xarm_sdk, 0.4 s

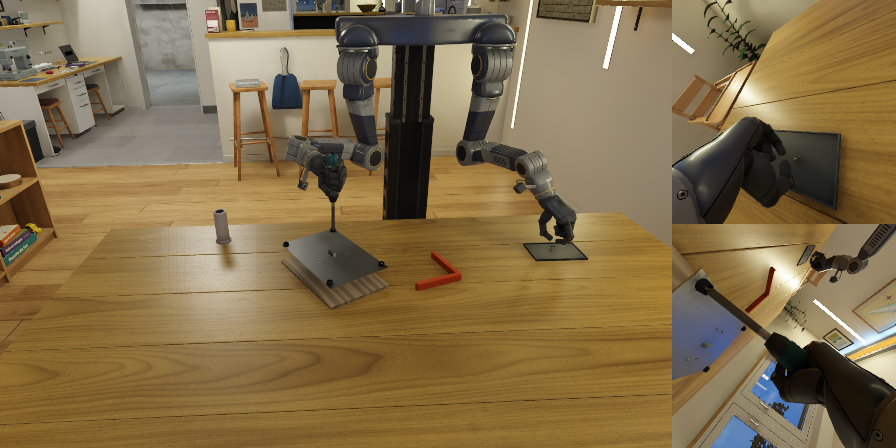R 432 -308 216, 99 -9 -10, 7 99 -14, 0, tips 35 64 103, 20 38 68, 6 37 68, -9 33 63, -21 31 60. L 420 336 27, 1 1 -100, -78 -62 -1, 1, tips 17 -35 106, 18 -59 108, 6 -43 74, -10 -40 66, -22 -39 60. Base. Camera 1568 -333 677, -90 3 -44, 4 100 -2
right.set_servo_cartesian([431.6, -307.6, 216.2, -123.4, 80.1, -128.1])
right.set_gripper_position(0)
right.move_thumb(34.9, 64.0, 102.6)
right.move_index(20.1, 38.2, 67.8)
right.move_middle(5.6, 37.1, 67.7)
right.move_ring(-8.8, 33.0, 63.0)
right.move_little(-21.5, 31.5, 60.3)
left.set_servo_cartesian([420.3, 335.7, 26.9, -179.5, 0.0, -51.3])
left.set_gripper_position(13)
left.move_thumb(17.4, -34.8, 106.3)
left.move_index(18.1, -59.1, 108.1)
left.move_middle(6.4, -43.4, 74.2)
left.move_ring(-9.9, -40.2, 66.2)
left.move_little(-21.5, -38.8, 59.7)
base.move(0.0, 0.0, 0.0)

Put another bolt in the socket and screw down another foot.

right.set_servo_cartesian([430.8, -305.4, 215.6, -124.9, 79.9, -129.5])
right.move_thumb(34.4, 65.1, 101.9)
right.move_index(20.4, 44.2, 56.8)
right.move_middle(5.9, 43.1, 56.8)
right.move_ring(-9.4, 42.9, 53.0)
right.move_little(-22.5, 41.5, 49.3)
left.set_servo_cartesian([420.3, 335.9, 26.9, -179.5, 0.0, -51.3])
left.set_gripper_position(14)
left.move_thumb(17.5, -34.8, 105.7)
left.move_index(17.7, -58.8, 108.1)
left.move_middle(6.4, -43.4, 74.4)
left.move_ring(-9.9, -40.3, 66.3)
left.move_little(-21.3, -38.7, 59.7)
base.move(-0.1, 0.2, 0.0)
